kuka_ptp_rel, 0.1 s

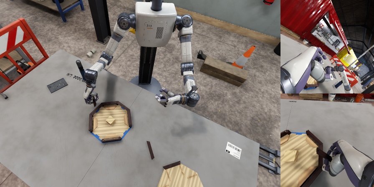R joints 13 28 13 98 20 -88 61, 550 -446 93, 21 41 -89, 47 -84 -28, 7, tips 17 31 106, 18 62 108, 7 45 63, -11 43 56, -22 42 51. L joints 51 6 -17 57 110 -77 6, 624 -16 347, -57 -82 0, -81 57 -17, 20, tips 16 -23 106, 17 -72 107, 6 -44 74, -10 -40 66, -21 -39 60. Torso joints 710. Base. Camera 1082 -164 1048, -54 6 -84, 3 100 5

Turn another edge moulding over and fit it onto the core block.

R: PTP_REL {A1 -0.40, A2 -1.38, A3 0.27, A4 1.92, A5 1.99, A6 0.52, A7 -0.61}
R: GRIP(0.0)
L: PTP_REL {A1 -0.02, A2 0.02, A3 0.01, A4 0.05, A5 0.01, A6 0.00, A7 0.02}
L: GRIP(20.5)
